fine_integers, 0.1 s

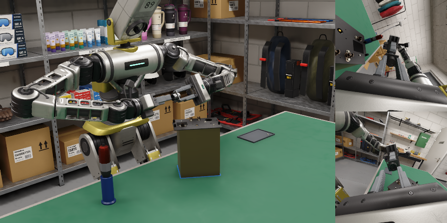R 329 -46 1030, 0 100 -1, 87 1 50, 34. L 337 19 1034, 0 -100 -4, -52 -4 85, 24. Base. Camera 1398 -947 1420, -73 62 -30, 66 75 -4
32877,-4631,102990,-9146,-15882,-15751,3419,33718,1856,103388,15715,-4396,4189,2433,0,0,0

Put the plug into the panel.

32878,-4619,102989,-9150,-15895,-15749,3419,33269,1307,103244,15393,-4130,4147,0,-6,2,0
